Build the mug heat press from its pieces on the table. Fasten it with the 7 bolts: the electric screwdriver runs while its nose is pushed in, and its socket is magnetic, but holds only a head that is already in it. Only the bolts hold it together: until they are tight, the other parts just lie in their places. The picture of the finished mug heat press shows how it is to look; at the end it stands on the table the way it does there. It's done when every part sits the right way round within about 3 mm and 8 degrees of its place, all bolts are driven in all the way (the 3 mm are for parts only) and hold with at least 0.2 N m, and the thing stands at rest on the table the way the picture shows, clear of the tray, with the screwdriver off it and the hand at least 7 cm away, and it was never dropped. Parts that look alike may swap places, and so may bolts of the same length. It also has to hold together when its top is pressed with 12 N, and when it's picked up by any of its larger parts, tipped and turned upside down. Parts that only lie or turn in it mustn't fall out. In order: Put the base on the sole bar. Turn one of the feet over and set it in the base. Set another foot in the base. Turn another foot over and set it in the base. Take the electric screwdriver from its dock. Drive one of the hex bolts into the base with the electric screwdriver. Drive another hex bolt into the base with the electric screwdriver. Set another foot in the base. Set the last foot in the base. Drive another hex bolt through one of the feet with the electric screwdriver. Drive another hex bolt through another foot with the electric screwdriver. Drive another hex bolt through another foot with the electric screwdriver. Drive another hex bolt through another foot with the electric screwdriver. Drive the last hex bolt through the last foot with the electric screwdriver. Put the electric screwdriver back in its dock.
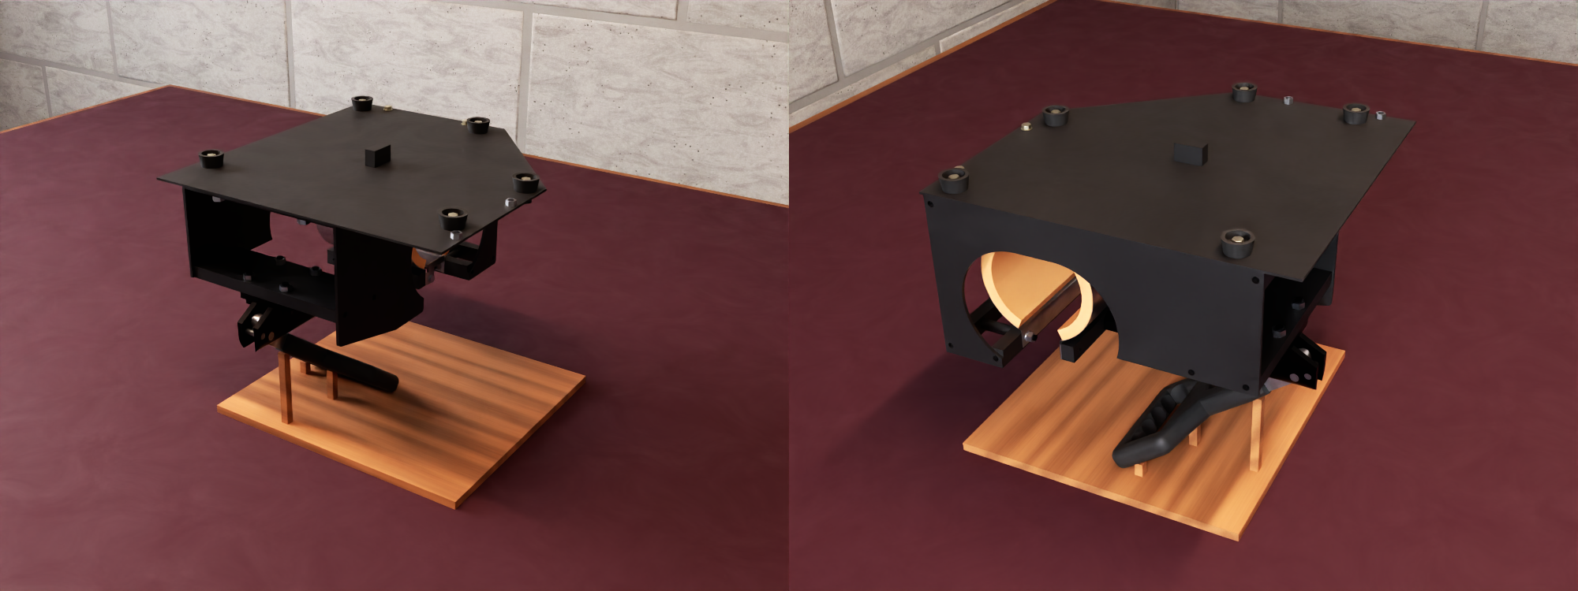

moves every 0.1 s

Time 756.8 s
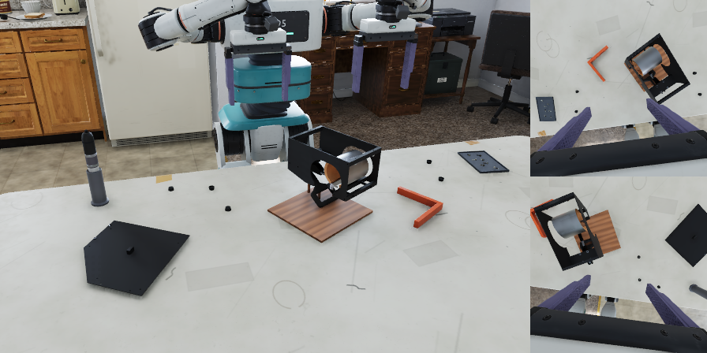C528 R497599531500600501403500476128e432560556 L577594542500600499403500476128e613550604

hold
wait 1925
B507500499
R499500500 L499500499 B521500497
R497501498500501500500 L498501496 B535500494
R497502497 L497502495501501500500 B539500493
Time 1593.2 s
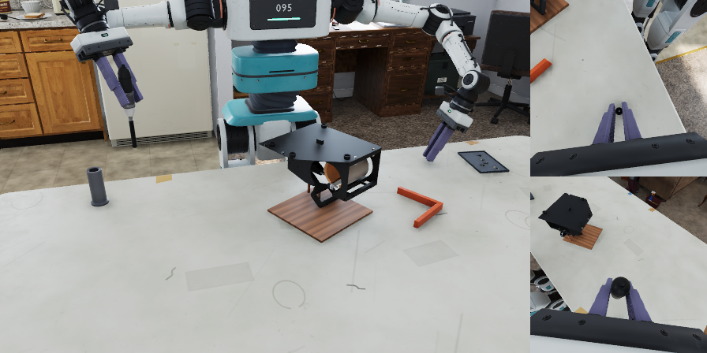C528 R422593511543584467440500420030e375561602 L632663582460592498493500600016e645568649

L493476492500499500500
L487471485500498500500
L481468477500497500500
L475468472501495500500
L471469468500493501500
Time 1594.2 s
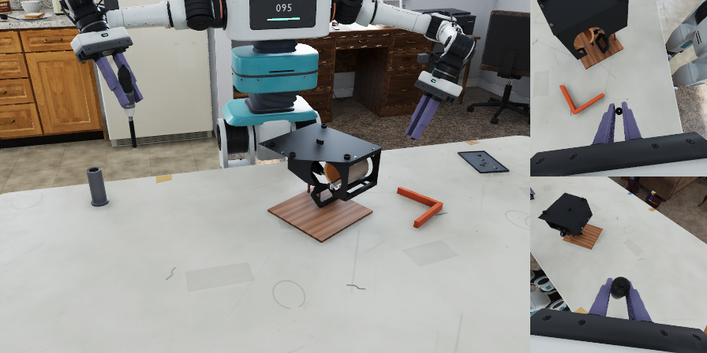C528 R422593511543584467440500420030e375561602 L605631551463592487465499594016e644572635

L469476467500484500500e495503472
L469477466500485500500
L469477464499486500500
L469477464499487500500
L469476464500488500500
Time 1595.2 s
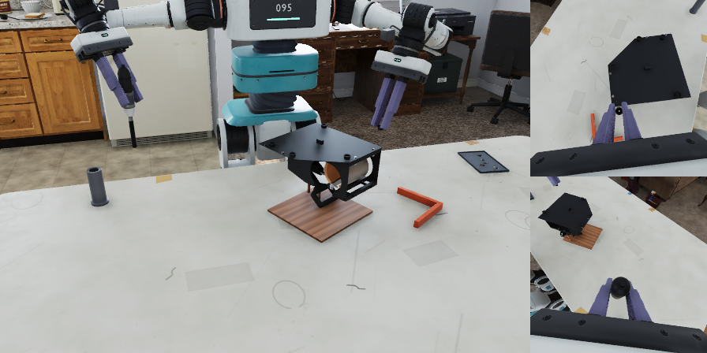C528 R422593511543584467440500420030e375561602 L571609512471592475432498573016e626572593

L486507482499498500500
L494512491
L499514497
L500509500
hold
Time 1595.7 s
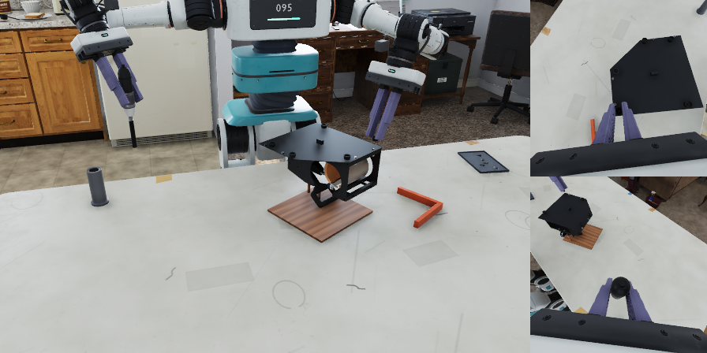C528 R422593511543584467440500420030e375561603 L568615509471592473431499572016e622574590

hold
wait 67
L500501500
L500504499
L501506499
L501506500
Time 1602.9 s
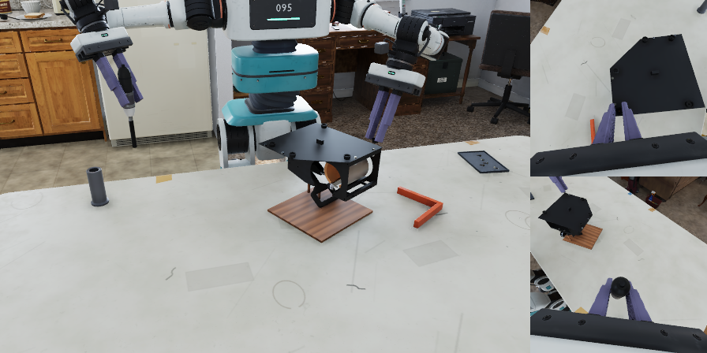C528 R422593511543584467440500420030e375561603 L568616508471592474431499572016e622575590

L500505500
L500505500e502499501
L500504500
L500502500
hold
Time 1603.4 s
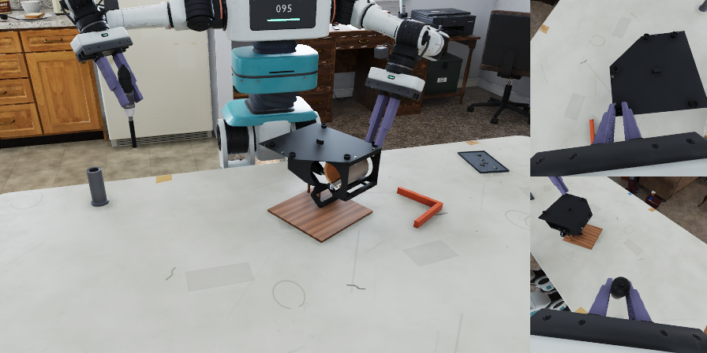C528 R422592511543584467440500420030e375561602 L568618508471592473431499572016e622575590

L500502500
hold
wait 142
L500500500500500500514
L500500500500500500509
hold
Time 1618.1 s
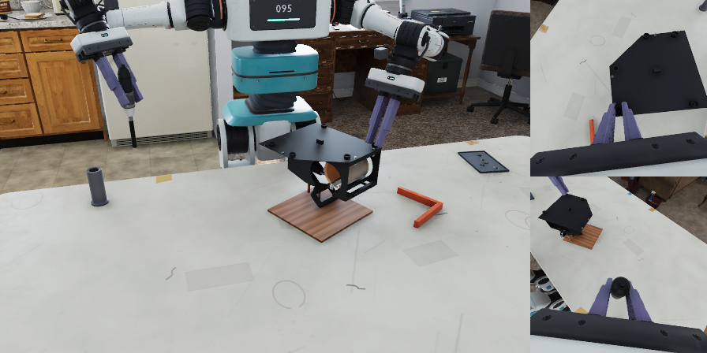C528 R422593511543584467440500420030e375561602 L568619508471592473431499572016e622575590

hold
hold
hold
L499498500
L499494500
L502489501
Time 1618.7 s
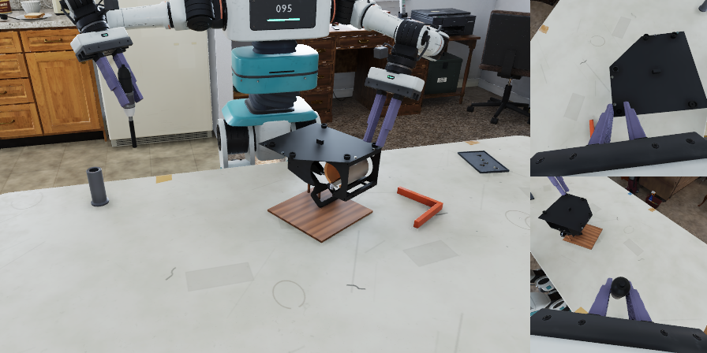C528 R422593511543584467440500420030e375561602 L568618508471592473431499572025e622575590

L506487504500501500500
L514489509500502500500
L524494515500503500500
L532500522501505499503
L539506527501507499500
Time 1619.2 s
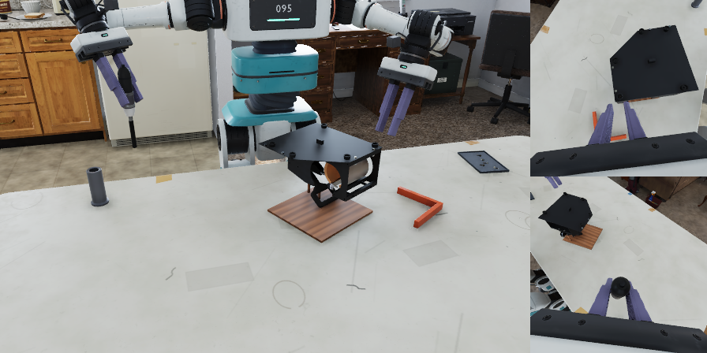C528 R422593511544584467440500420030e375561602 L578614515471592475435500576025e629573597

L542510529501510499496
L543511529501513499500
L543512528501516498490
L543514529502519497500e512495524
L542515529502521497497
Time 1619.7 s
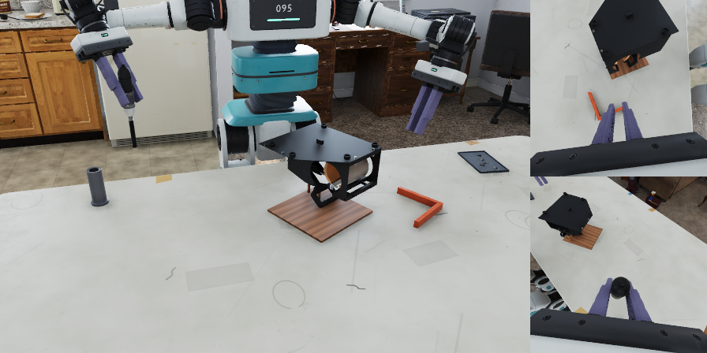C528 R422592511544584467440500420030e375561602 L602620531468593485457500590018e638573613

L543515529501524497500
L544514529501526496496
L543514528501528495500
L541516527500529495500
L540518526499528496500
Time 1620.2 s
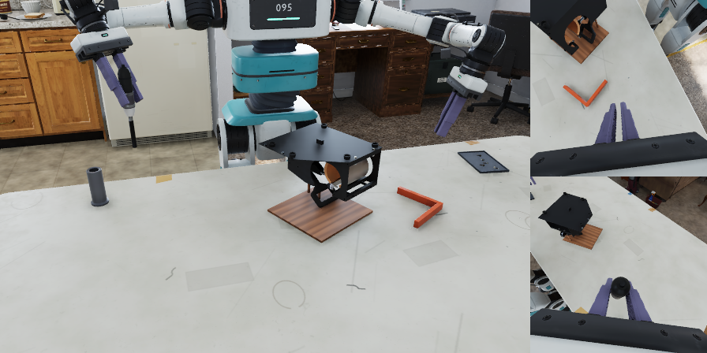C528 R422593511543584467440500420030e375561603 L625628546471596502506500600011e641572620

L541519525499527496500
L540519526499526496500
L540520526499524496503
L542520526499521497500
L543522527499518497500
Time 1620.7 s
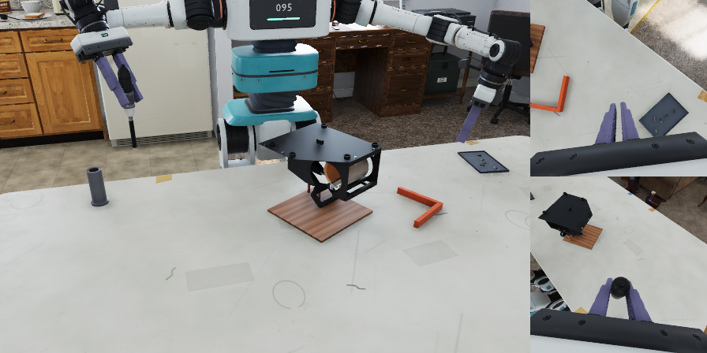C528 R422593511544584467440500420030e375561603 L648639561480597512551500586011e643572626

L541524527498515498500
L538525527498512498496e503498512
L536526525499509498500
L531526522499506499500
L523526517500504499500
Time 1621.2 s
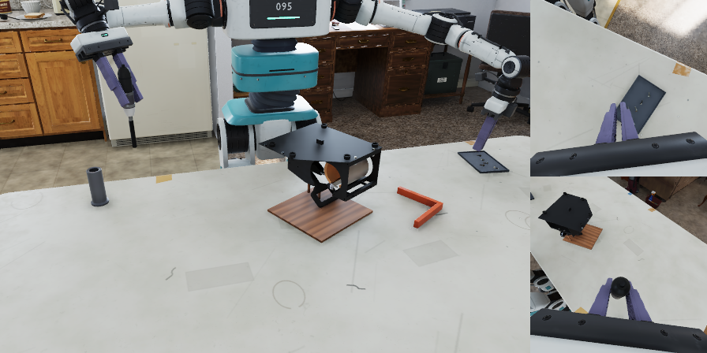C528 R422593511543584467440500420030e375560603 L668653575485598513567501574010e644572632

L515522510500503499500
L506518504
L501513501
hold
hold
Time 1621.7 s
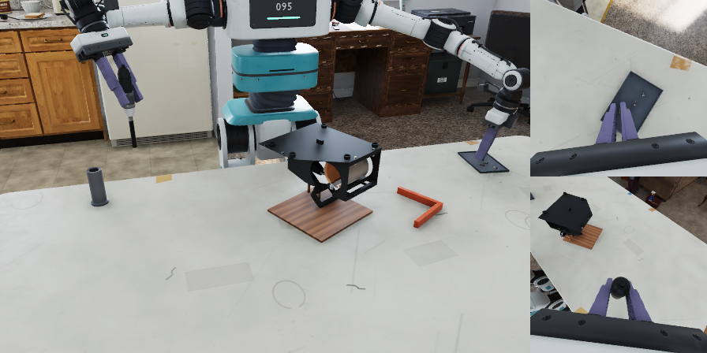C528 R422593511543584467440500420030e375560603 L672662578486598514569500572010e643576630

hold
hold
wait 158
L501502500
L500505499
L500508499
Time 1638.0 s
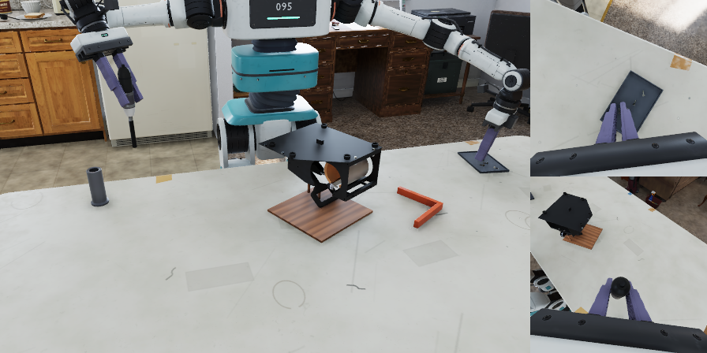C528 R422593511543584467440500420030e375560603 L672662577486598513569500572010e642576630

L500509499
L500509499
L500508500
L500507500
hold
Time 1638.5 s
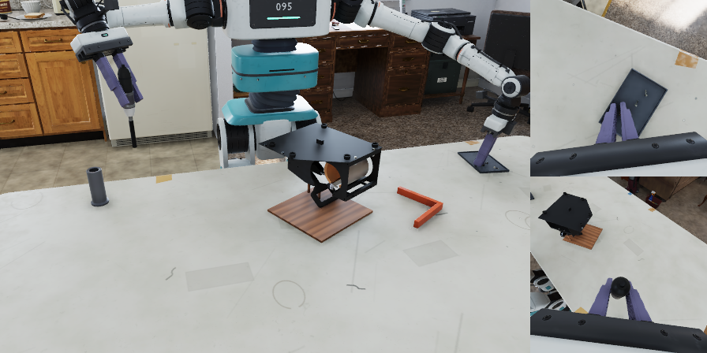C528 R422593511543584467440500420030e375560603 L672667577486598514569500572010e641578628

L499503499
hold
L499504499
L499504499500500500490
hold
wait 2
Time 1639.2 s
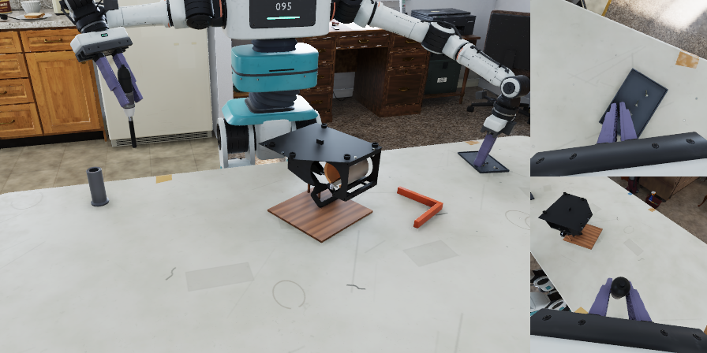C528 R422593511544584467440500420030e375560603 L672667577486598513569500572007e641578628

hold
hold
hold
hold
L500504501
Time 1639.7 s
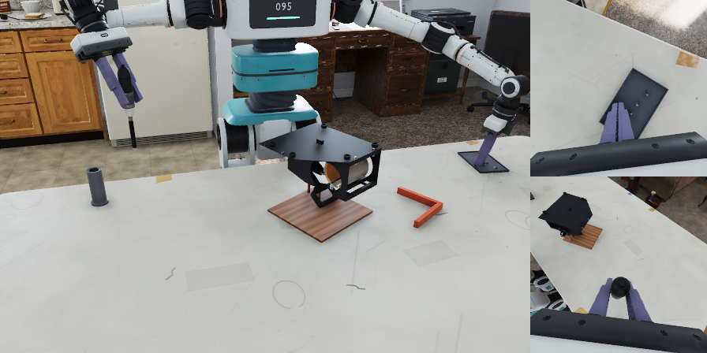C528 R422593511544584467440500420030e375560603 L672667577486598513569500572002e641578628

hold
hold
hold
hold
hold
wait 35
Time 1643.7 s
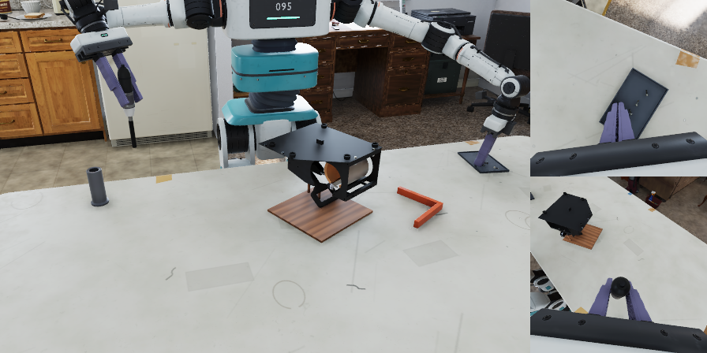C528 R422593511544584467440500420030e375560603 L672667577486598513569500572002e641578628

R504498501 L500501500
R509496503 L500496500
R518493505501501499500 L496490498500498500500
R527490507 L489486496499495500500
R535488509501501499500 L478485493498490499500
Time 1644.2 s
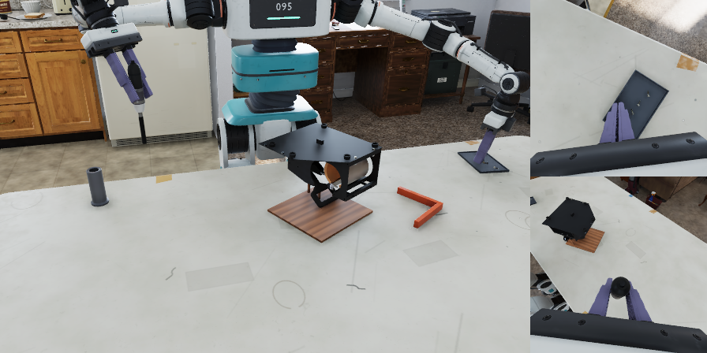C528 R430590513544584467439501421030e375559602 L669663576486598512567500575002e642576630

R540486511501501498500 L467483490498484498500
R543486511502501497500 L461482487498476497500
R544487510502502497500 L459483486498469496500
R544487509503503496500 L463486487498465495500
R543486508503503495500 L470489488498463495500e503491507
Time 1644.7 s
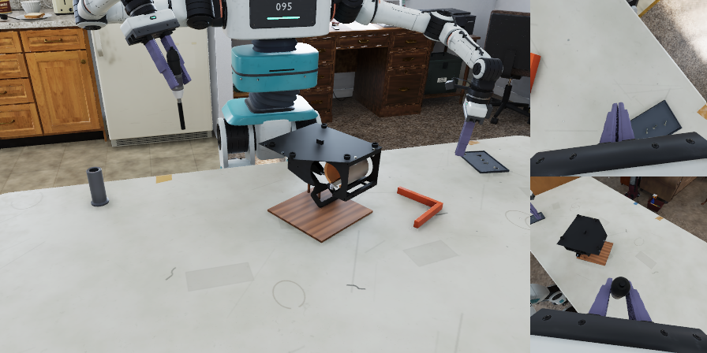C528 R453583519546583469436507423030e377553594 L650654569492600502524500597002e645570640

R542487508503503494500 L474490489499463495500
R542489508503504494500e507483484 L477491489501463494500
R542490508503504493500 L480492489502463494500e498506487
R541491508504504492500e508484486 L481494490502463494500
R540492508504505491500 L482495491503463495500
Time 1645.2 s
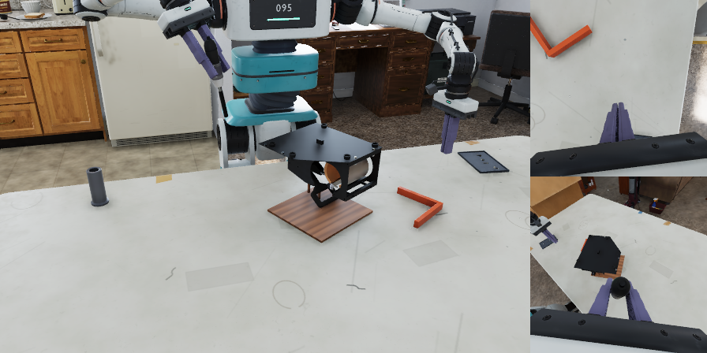C528 R477578523553579470432520429030e381545585 L637650563503600501455500589002e645571636

R539492508503506491500 L484494491504463495500
R539494509502505491500 L485495492505463495500
R538494510502505491500 L485494493506463496500
R539496511502505491500 L486495494506463497500
R540498511502505491500e514485485 L487495494506464498500
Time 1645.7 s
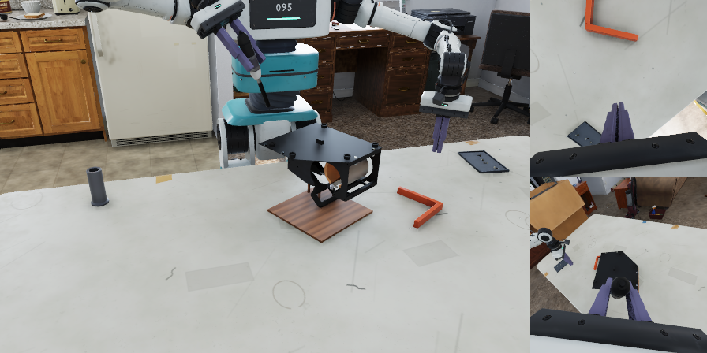C528 R498574528562571468429534438030e387538576 L629646559506599514408500539002e641577622

R541500512501505491500 L488495494506464498500
R542501512500505491500 L488494495507463499500
R542503511500504492500 L487494496507463500500
R542505510500503493500e532483475 L485495495506464501500
R543507511500503494500 L484495496506464502500
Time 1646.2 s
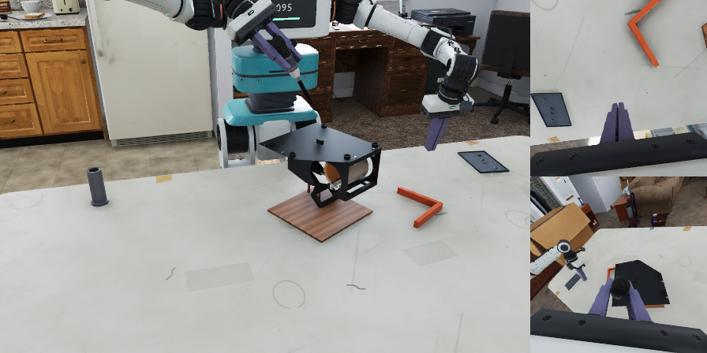C528 R522576534569562463430545445030e401528564 L622643556492596527405501470002e636580612

R545508512500503495500 L483494497506463503500
R547511512499502495500 L481494497505463504500e502501503
R547515513499502495500 L479494497504464505500
R544519513499502496500e555512471 L477493497504464506500
R541523510499501497500 L474492496503463506500
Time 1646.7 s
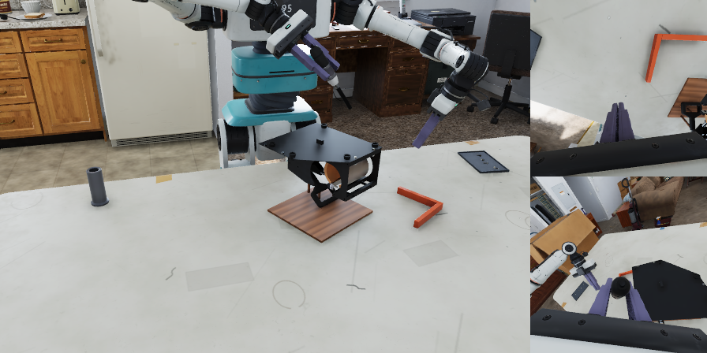C528 R547584541572556459431550448030e429529547 L611640554467592521447500415002e637581615

R537525508500501498500 L469491495502464506500
R531524506500501498500e541521488 L462490494502466507500
R523520503 L461488492501472506500
R516517500 L464488491500480504500
R510513498 L471491492500487503500
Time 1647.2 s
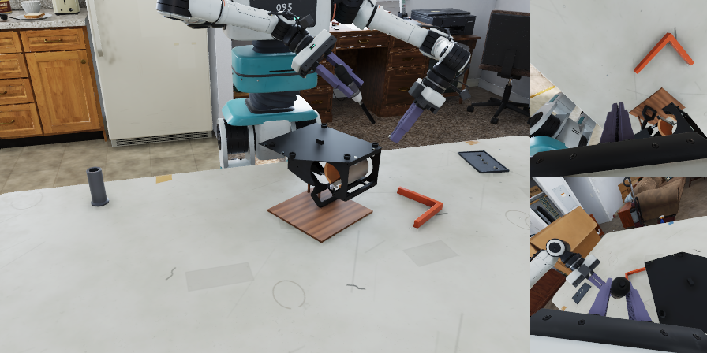C528 R563597545573554459432552449030e449540541 L591634551452588500501500400002e639583624

R507510498 L480495495500492502500
R505506499 L489497498500496502500
hold
hold
L500500500
hold
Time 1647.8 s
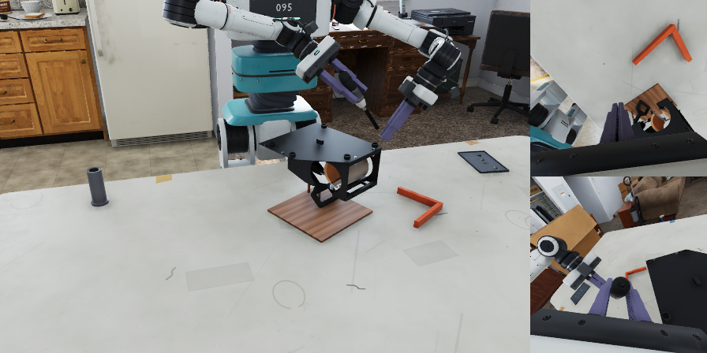C528 R565600544573554458432552448030e452542540 L586632549450586496508500400002e639583624

hold
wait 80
R501501499
R502503498
R503505497
R503505497
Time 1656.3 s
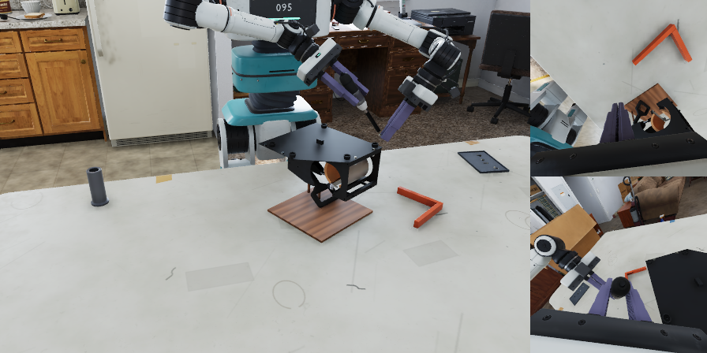C528 R566601543573554458432552448030e452544540 L586632549450586496508500400002e639583624

R502504498 L500499500
R502503499
R502503500e504500500
hold
hold
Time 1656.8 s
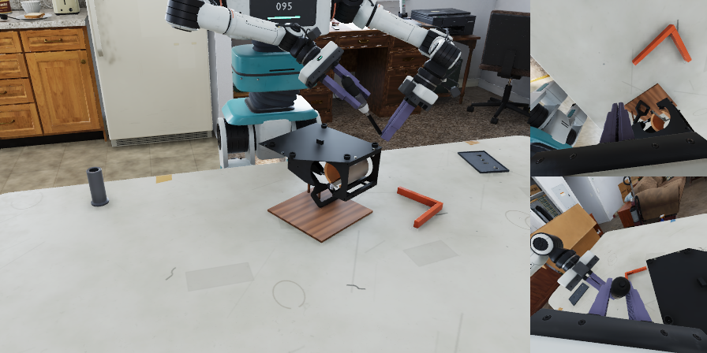C528 R567603543573554458432552448030e453545540 L586632549450586496508500400002e639583624

hold
R500500500
R500501500
R501501501498499500500
R501501501496496500500 L499499500500500500500
R501500501496494500500 L499499500
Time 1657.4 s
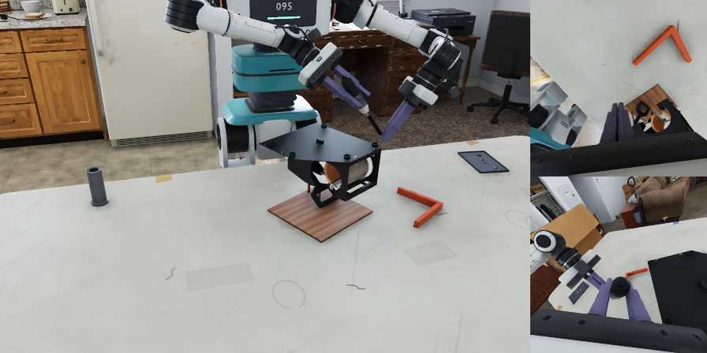C528 R567603543575552460434550444030e453545539 L586633549451587496508500400002e639583624

R500500500496494500500
R500500500496496500500
R500501500498498500500
hold
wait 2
R501500500
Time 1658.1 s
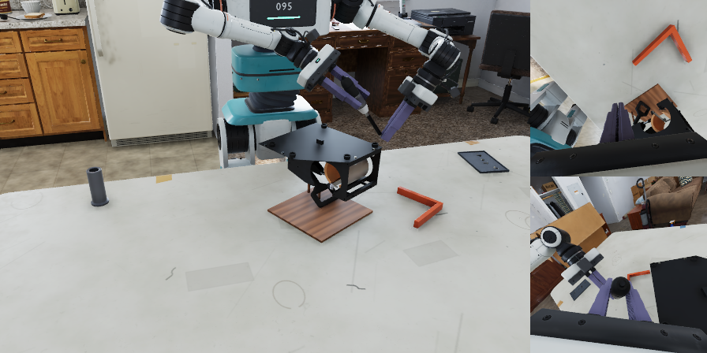C528 R567603543577550462438549438030e450546539 L586633549450587496508500400002e639583624

hold
hold
hold
hold
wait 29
R500501500502503500500
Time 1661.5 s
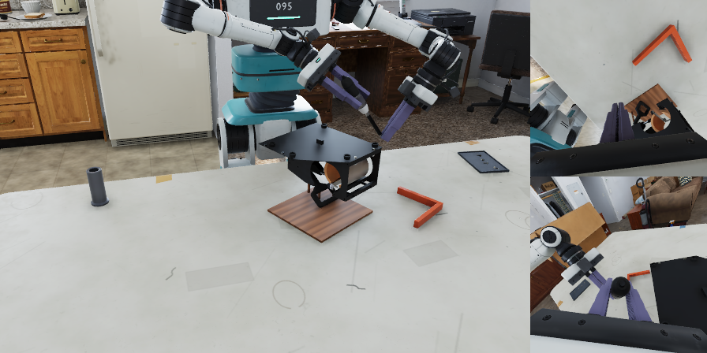C528 R567603543577551461437549439030e451546539 L586633549450587496508500400002e639583624

R499501499504506500500
R499501499505507501500e509497501
R499501499505508501500
R499500499505508500500
R499500499505507500500
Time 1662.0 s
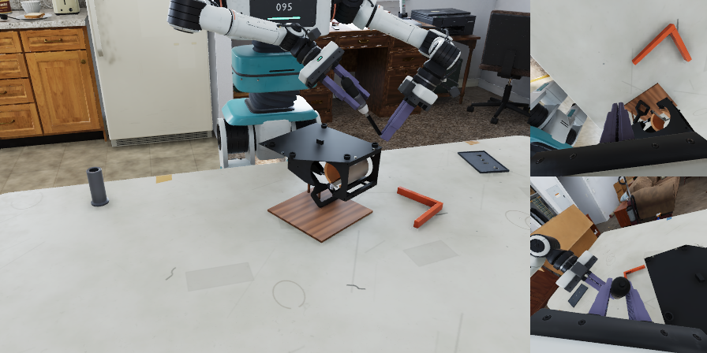C528 R566604543571556457430554454030e454546540 L586632549450586496508500400002e639583624

R499500500503504501500
hold
hold
R500499500500500500500
hold
hold
hold
R499499500
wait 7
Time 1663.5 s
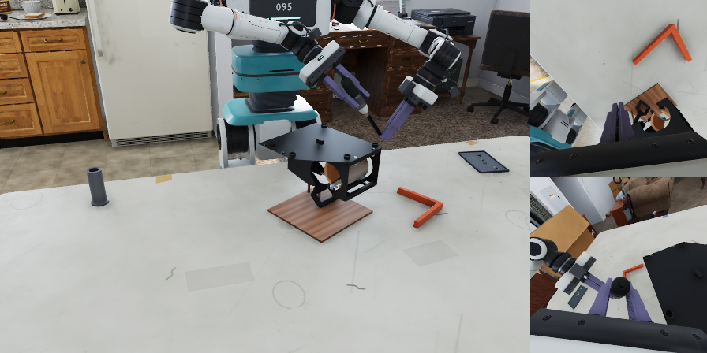C528 R566604543570557456428554456030e455546540 L586632549450586496508500400002e639583624

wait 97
L500500500500500500514
L500501500500500499509
hold
L500500500500500500500
hold
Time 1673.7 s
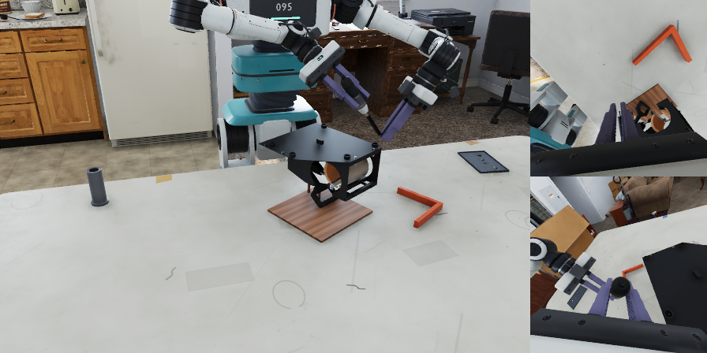C528 R566604543569557456428554456030e455545540 L586633549450587496508500400011e639583624

R499498500 L501497501
R497495500 L504493501
R495492499 L509490503
R494490499e493490502 L515491506500498499500
R494488497 L522496509500496498500
